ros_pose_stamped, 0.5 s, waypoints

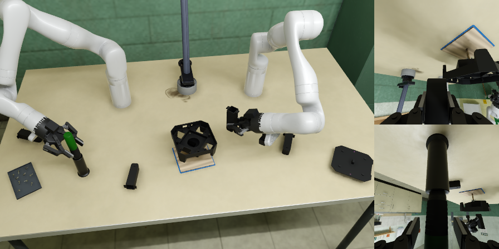R 466 -478 161, 44 76 -48, -86 50 0, 55. L 436 138 183, -59 -59 -55, 71 -71 0, 29. Camera 1292 -143 1121, -68 7 -73, 12 99 -1
right_pose: {position: {x: 0.4657, y: -0.4784, z: 0.1612}, orientation: {x: -0.430, y: 0.746, z: 0.253, w: 0.441}}
right_gripper: {position: 0.0554}
left_pose: {position: {x: 0.4357, y: 0.1383, z: 0.1831}, orientation: {x: 0.812, y: 0.339, z: -0.439, w: 0.181}}
left_gripper: {position: 0.0293}

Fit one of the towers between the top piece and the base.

left_pose: {position: {x: 0.4374, y: 0.1397, z: 0.1881}, orientation: {x: 0.768, y: 0.401, z: -0.444, w: 0.230}}
left_gripper: {position: 0.0005}
